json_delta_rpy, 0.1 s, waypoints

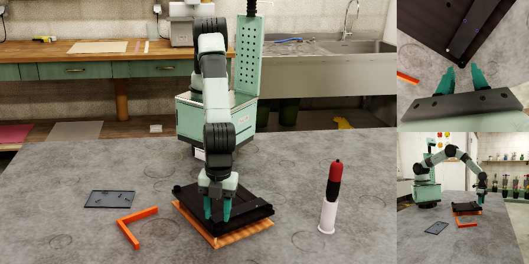R 458 351 105, -2 -1 -100, -42 91 0, 40. Camera 1141 840 712, -71 -58 -40, -63 78 0

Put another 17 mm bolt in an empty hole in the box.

{"arm": {"position": {"x": 1.1, "y": -0.8, "z": -15.0}, "rotation": {"roll": 0.1, "pitch": -0.2, "yaw": 0.0}}}
